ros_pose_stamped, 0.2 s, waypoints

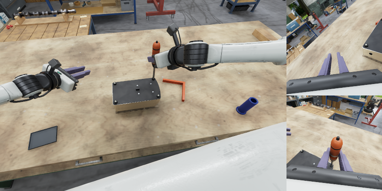R 589 -200 975, 78 16 -60, 19 -98 -1, 32. L 669 127 908, 70 -50 -51, -70 -64 -32, 22. Base. Head -16 55. Camera 139 -20 1356, 56 -16 -81, -28 -96 0
right_pose: {position: {x: 0.5886, y: -0.2002, z: 0.9749}, orientation: {x: -0.891, y: -0.085, z: -0.444, w: 0.046}}
right_gripper: {position: 0.0316}
left_pose: {position: {x: 0.6693, y: 0.1270, z: 0.9080}, orientation: {x: 0.761, y: -0.420, z: 0.490, w: 0.060}}
left_gripper: {position: 0.0221}
base: {forward: 0.0000, left: 0.0000, turn_left: 0.000}
head: {pan: -0.280, tilt: 0.953}

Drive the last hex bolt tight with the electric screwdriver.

right_pose: {position: {x: 0.5874, y: -0.2008, z: 0.9660}, orientation: {x: -0.894, y: -0.084, z: -0.438, w: 0.043}}
right_gripper: {position: 0.0000}
left_pose: {position: {x: 0.6699, y: 0.1268, z: 0.9073}, orientation: {x: 0.762, y: -0.420, z: 0.490, w: 0.060}}
head: {pan: -0.279, tilt: 0.953}
